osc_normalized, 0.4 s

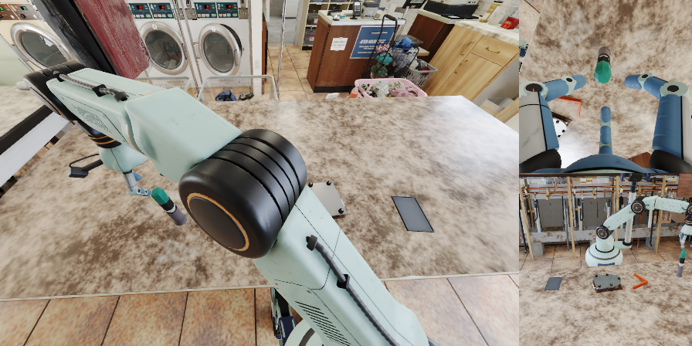R 351 501 247, -1 -1 -100, 98 20 -1, 62, tips 0 -39 141, 33 20 140, -33 20 141. Base. Camera 57 207 639, 62 -3 -78, -4 -100 0

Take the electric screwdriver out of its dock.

[-0.029, -0.011, -0.249, 0.058, 0.017, -0.002, 0.13, 0.000, 0.000, 0.000, 0.000, 0.000, 0.000, 0.000, 0.000, 0.000, 0.000, 0.000, 0.000]
